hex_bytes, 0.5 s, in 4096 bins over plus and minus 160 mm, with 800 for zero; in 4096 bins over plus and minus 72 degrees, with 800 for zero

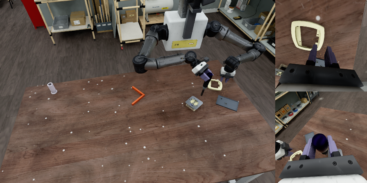R 438 802 821, 65 43 -63, -70 0 -72, 37. L 652 989 979, 0 100 0, 95 0 -30, 25. Base. Camera 1824, -2 75 66, 100 2 0

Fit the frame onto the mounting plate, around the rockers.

800800800800800800B5C8018118D58008007F9BBE800800800
